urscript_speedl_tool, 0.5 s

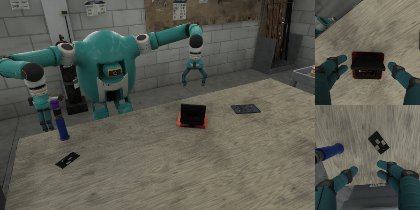R -475 491 773, -1 100 2, 35 2 -94, 39, tips 0 -29 146, 12 28 147, -12 28 147. L 194 481 1153, 0 100 0, 98 0 -21, 84, tips 0 51 145, 12 -50 147, -12 -50 147. Base. Camera 664, -1 47 88, 100 3 0

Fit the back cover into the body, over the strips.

speedl(in_tool([0.033, 0.053, 0.098, 0.01, -0.01, 1.31]), a=5) # right
rq_move(174) # right
set_thumb([0.000, 0.000, 0.000]) # right
set_index([0.000, 0.000, 0.000]) # right
set_middle([0.000, 0.000, 0.000]) # right
speedl(in_tool([0.000, 0.000, 0.000, 0.00, 0.00, 0.00]), a=5) # left
rq_move(85) # left
set_thumb([0.000, 0.000, 0.000]) # left
set_index([0.000, 0.000, 0.000]) # left
set_middle([0.000, 0.000, 0.000]) # left
set_base([0.000, 0.000, 0.000])
